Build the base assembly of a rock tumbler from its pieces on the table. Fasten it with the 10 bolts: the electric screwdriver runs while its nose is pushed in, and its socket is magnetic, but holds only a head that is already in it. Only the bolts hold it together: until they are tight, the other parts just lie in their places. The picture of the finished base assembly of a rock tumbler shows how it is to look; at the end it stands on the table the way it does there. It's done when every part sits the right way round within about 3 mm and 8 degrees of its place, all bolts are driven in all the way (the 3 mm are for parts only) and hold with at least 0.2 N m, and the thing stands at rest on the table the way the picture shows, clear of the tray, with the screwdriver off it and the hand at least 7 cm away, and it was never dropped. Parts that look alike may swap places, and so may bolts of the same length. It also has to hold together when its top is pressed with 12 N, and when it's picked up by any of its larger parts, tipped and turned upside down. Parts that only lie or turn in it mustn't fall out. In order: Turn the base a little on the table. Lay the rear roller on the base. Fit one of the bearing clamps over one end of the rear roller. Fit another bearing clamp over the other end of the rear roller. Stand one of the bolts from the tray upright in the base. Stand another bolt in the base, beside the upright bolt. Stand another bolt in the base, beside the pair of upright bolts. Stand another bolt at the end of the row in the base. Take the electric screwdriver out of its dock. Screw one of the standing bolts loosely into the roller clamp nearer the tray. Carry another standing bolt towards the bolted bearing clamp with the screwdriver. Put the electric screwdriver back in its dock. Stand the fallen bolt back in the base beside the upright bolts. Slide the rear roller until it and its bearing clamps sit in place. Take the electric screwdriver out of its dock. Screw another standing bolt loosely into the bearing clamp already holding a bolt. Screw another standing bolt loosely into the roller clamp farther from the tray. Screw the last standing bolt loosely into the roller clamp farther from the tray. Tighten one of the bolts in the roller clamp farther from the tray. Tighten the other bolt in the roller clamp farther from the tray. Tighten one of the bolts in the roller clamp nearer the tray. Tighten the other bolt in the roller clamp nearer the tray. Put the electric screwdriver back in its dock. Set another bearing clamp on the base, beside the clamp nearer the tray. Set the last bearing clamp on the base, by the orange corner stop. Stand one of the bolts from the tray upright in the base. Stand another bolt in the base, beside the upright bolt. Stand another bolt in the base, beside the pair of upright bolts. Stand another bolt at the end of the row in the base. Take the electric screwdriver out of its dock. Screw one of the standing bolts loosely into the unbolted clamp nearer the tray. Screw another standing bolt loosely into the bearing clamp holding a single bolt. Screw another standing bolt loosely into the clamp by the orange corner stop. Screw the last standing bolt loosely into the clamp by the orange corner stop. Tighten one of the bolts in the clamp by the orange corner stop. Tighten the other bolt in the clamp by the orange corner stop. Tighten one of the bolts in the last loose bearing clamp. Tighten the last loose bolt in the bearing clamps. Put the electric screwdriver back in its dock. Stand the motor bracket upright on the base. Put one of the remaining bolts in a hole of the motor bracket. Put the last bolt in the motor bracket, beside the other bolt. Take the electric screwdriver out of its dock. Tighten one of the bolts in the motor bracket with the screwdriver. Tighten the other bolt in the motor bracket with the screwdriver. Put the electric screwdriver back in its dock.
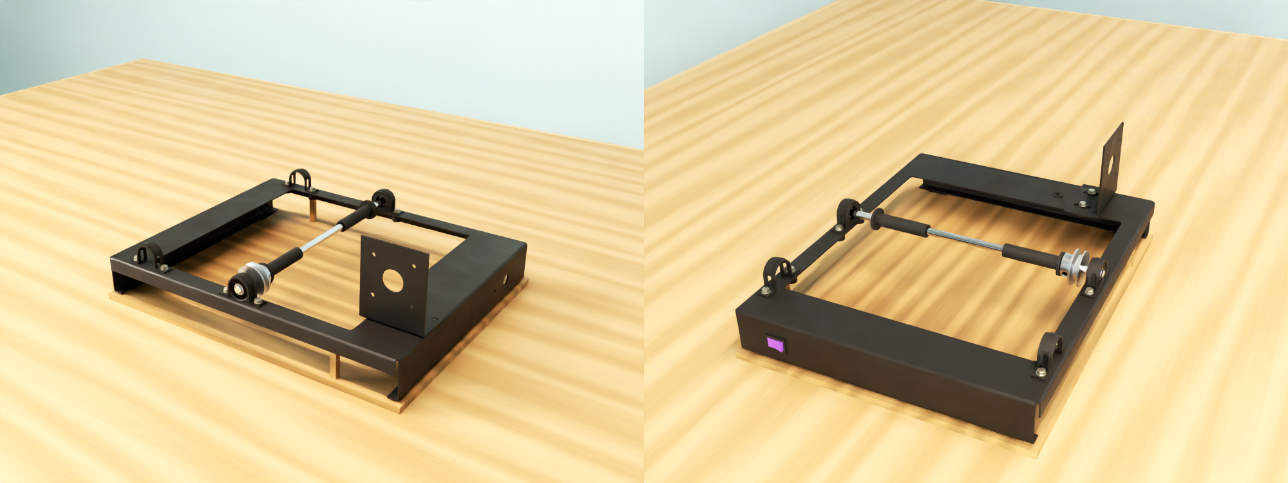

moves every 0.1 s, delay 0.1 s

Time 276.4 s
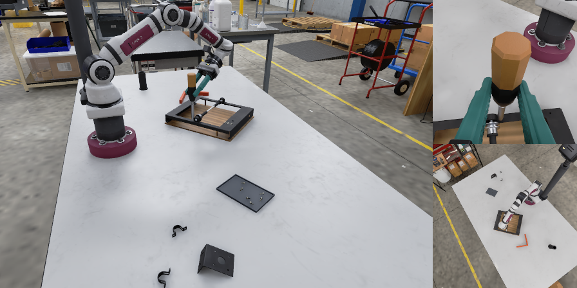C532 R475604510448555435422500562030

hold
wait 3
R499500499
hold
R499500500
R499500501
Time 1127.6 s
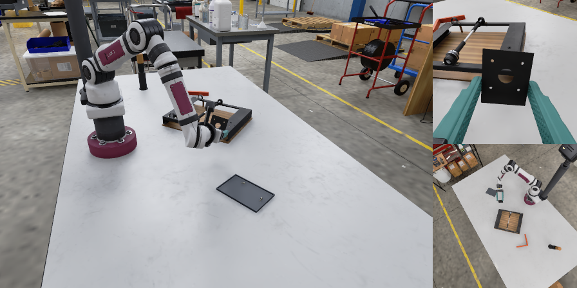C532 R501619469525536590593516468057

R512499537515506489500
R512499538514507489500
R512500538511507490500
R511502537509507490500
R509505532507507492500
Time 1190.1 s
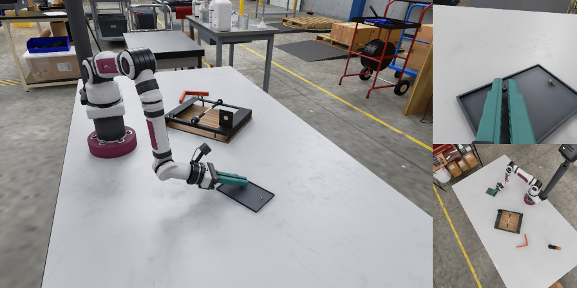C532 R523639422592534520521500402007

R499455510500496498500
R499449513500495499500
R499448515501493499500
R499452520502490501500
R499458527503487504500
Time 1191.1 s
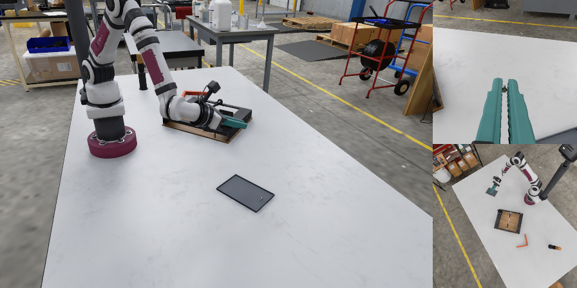C532 R520601445573546551552511415006

R495494530497486513500
R495494529495487513500
R494494530493487513500
R495495530491488513500
R496496531489489512500
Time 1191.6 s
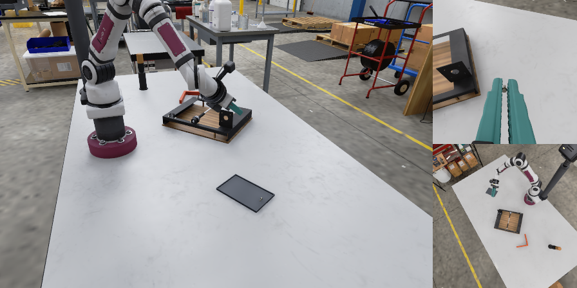C532 R517598461546565560567519428006

R496496531488490511500
R497495531487490510500
R497495531487491509500
R496494531486491508500
R495493531484492507500
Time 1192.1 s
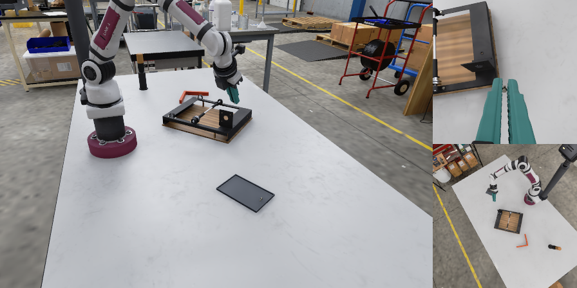C532 R515596478522585548576516437006

R495494531483493505500
R495496532483493503500
R494501533483493503500
R495511531483493503500
R496521529484494504500
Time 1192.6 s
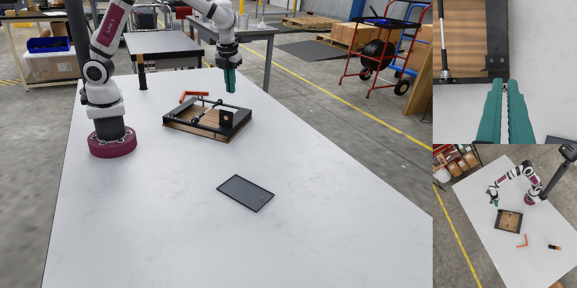C532 R512595494510598519583502444006

R496533525486495505500
R496543521488496506500
R496549516491497507500
R498549511493497506500
R498541504495498504500
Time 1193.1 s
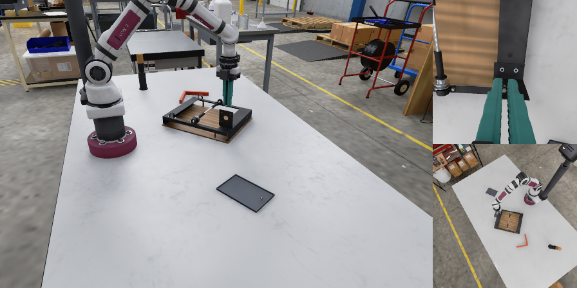C532 R510616506499600496587499451006

R498531499497499503500
R498521496
R498513496
R499509497
R500508498
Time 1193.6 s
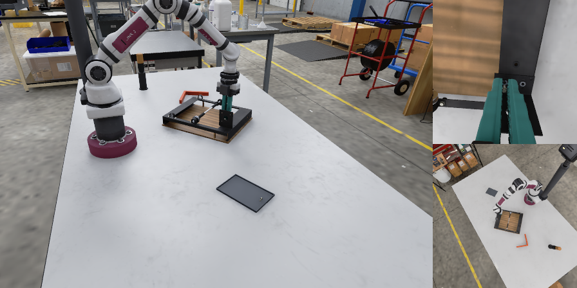C532 R509629505495600492588500453006

hold
hold
R500500500
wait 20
R499501501
hold
R500502500
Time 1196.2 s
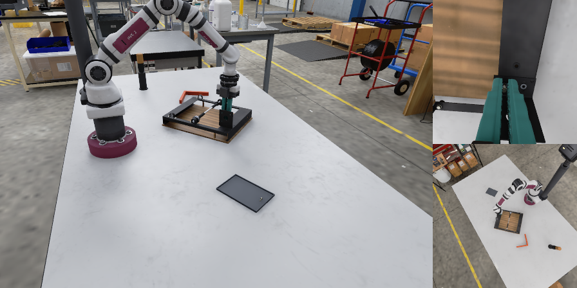C532 R509631505495600492588500453006

R500503500
R500503500
R500502500
hold
hold
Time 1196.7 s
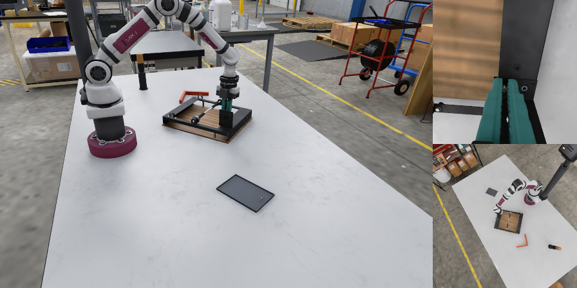C532 R509632505495600492588500453006

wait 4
R500501500
hold
R500502500
R501502500
R501502500
hold
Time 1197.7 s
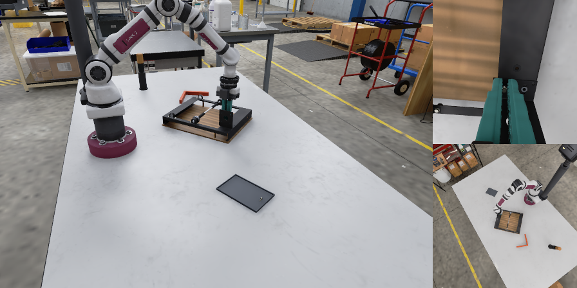C532 R509632505495600492588501453006

R501502501
R501502500
hold
hold
R500502499
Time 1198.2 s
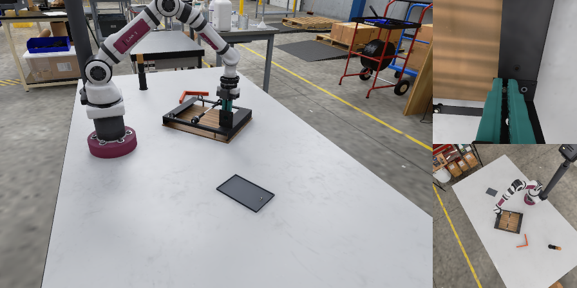C532 R509632505495600492588501453006

R500502500
hold
R500502501
R501502501
hold
R501502500
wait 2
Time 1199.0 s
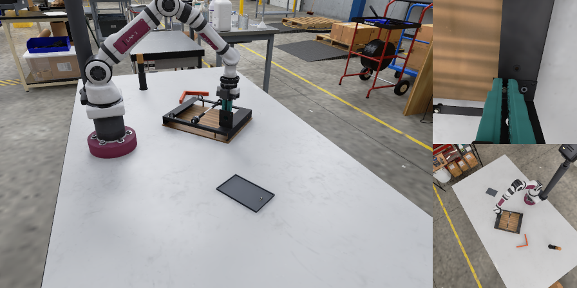C532 R509632505495599491588501453006

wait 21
R500500500
R500499501
hold
R500498501
hold
hold
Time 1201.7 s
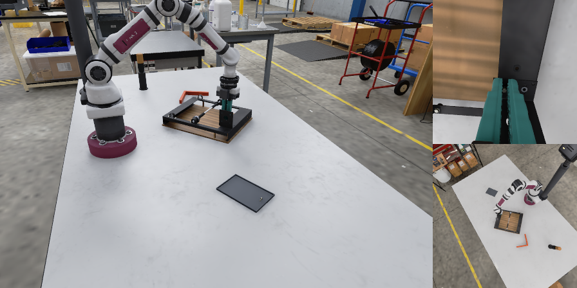C532 R509632505495600492588500453006

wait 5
R501499502
hold
R501499503
R501499502
R501499501
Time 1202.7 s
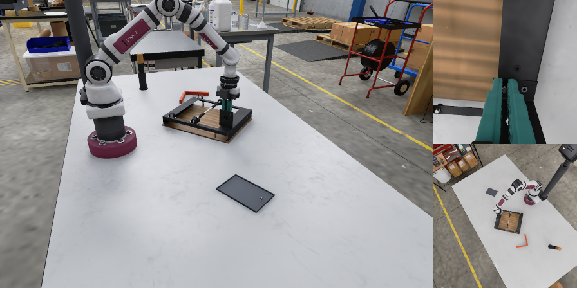C532 R509632505495599491588500453006

R501499500
R500499500
R499499500
R499499501
hold
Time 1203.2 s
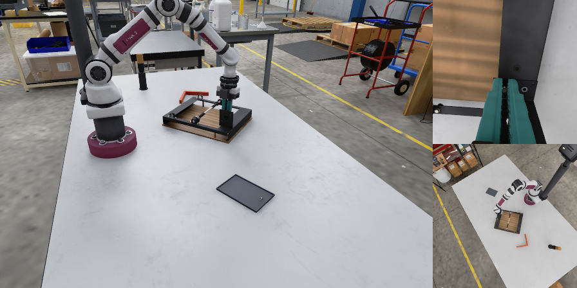C532 R509632505495600492588500453006

R501499502
R501499501
hold
R500499500
hold
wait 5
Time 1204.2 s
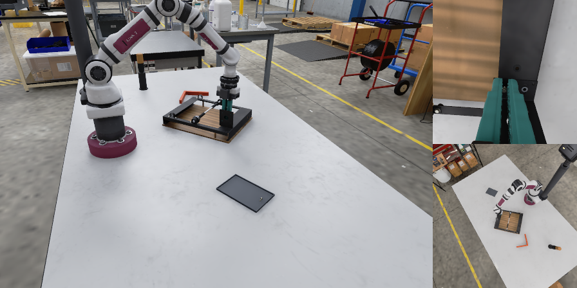C532 R509632505495600492588500453006

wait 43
R500499500500500500507
hold
hold
hold
R500499500
R500497500
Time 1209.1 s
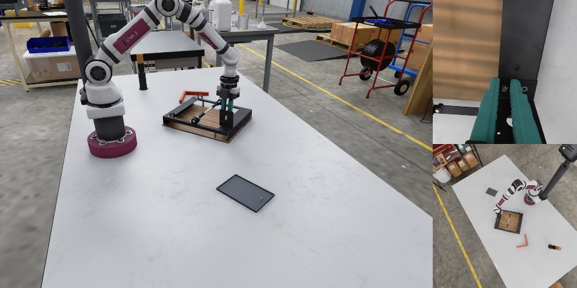C532 R510632505495600492588500453013

R500494500
R499492500
R500487500500499499500
R503478502501497498500
R505467501501494496511
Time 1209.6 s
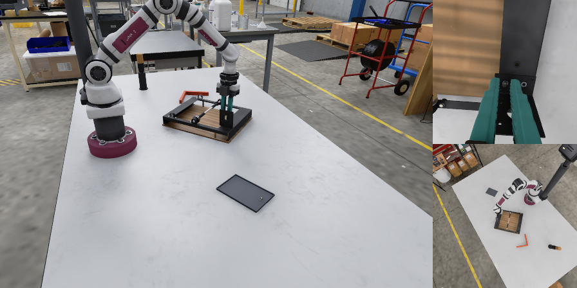C532 R509628505496600492588500453013

R506459495502490493500
R505455490502486492500
R503456488501484492500
R502461488499483492500
R502468486498483493500
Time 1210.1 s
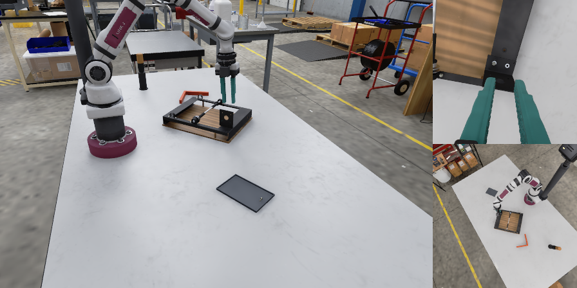C532 R512609503508600496595491469024

R502475484497482495500
R502481484496482496500
R502487483495482497500
R504492484495482498500
R505494484494482498500
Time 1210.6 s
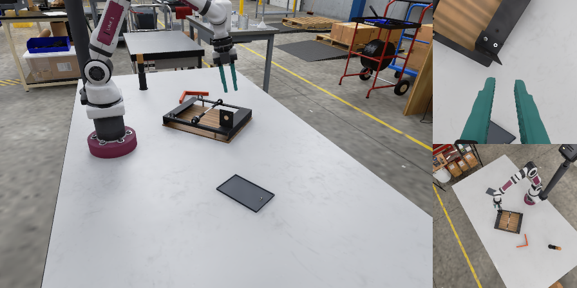C532 R513594494521598496598479505024

R504496484494482499500
R503497484494482499500
R503499485494482499500
R503500484493482500500
R503500484493482500500
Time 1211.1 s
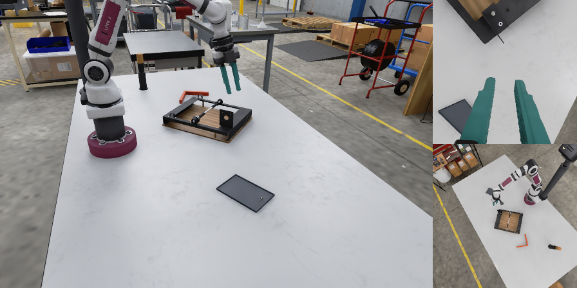C532 R515592486525597495590479539024

R504500484493482500500
R504501485493482500500
R504501485493482500500
R502501485493483501500
R502501485493483501500
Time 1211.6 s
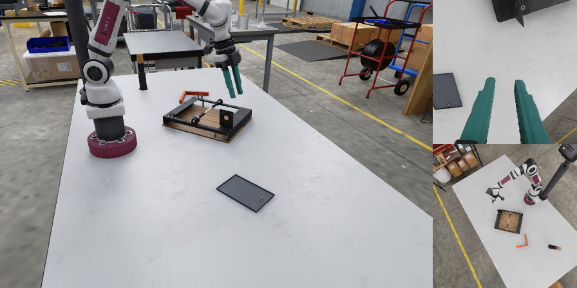C532 R517593478527596492571486569024

R503500484493482501500
R504500484493482500500
R503501484492483500500
R503502484492483501500
R503501485492482501500
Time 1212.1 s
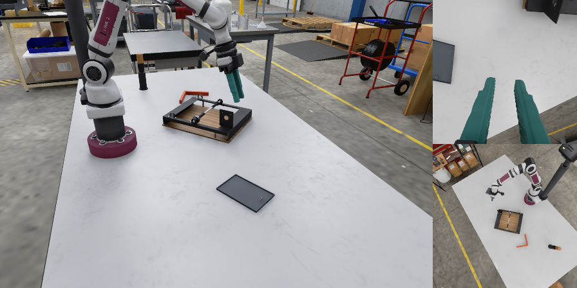C532 R519593469529595489545496589024

R504501485493482501500
R503501485492483501500
R503501484492483502500
R503501485492483502500
R503501485492483501500
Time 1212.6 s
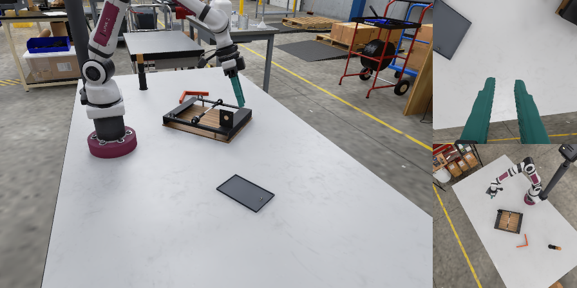C532 R521594461531594486513510599024

R503501485492483501500
R503501486492483502500
R503501486492483502500
R503501485491483502500
R503500484491483502500
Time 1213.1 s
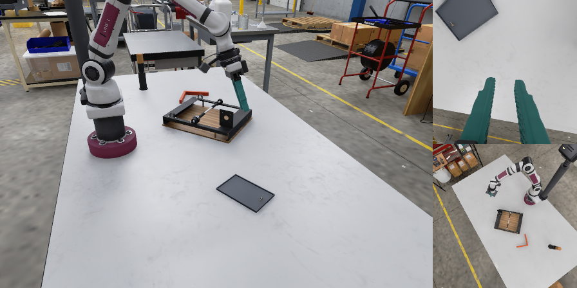C532 R522595453533593484481524595024

R503499484492483502500
R503500485492483502500
R503501485491483502500
R504501485491483502500
R504501485491483503500
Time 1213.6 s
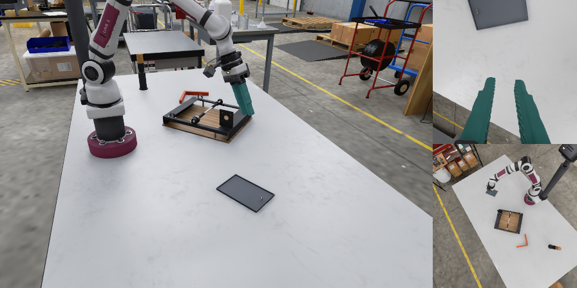C532 R524595445535592480451536580024

R504501486491483503500
R504500486491483503500
R504500485491484503500
R503501485491484503500
R503501485491484502500
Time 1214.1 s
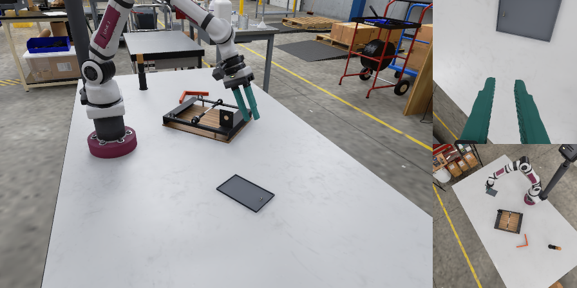C532 R526595437537590477427543554024

R503501485491483503500
R503502486490483503500
R503502486490484503500
R503501486491484503500
R503502486491484504500
